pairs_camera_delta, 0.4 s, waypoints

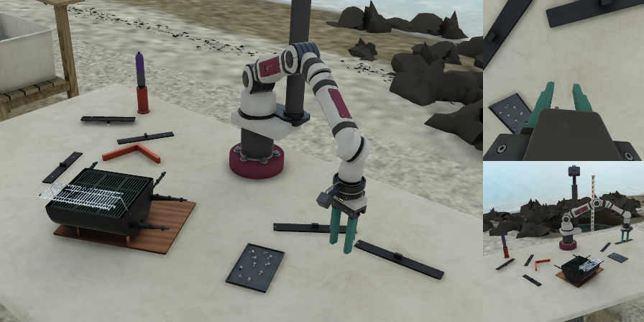R 226 187 1237, -2 87 49, 61 40 -69, 32. Camera 839, 1 -87 -49

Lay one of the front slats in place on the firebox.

position x=+148 y=+6 z=+60 rotation rx=+0.2 ry=-16.1 rz=-9.3
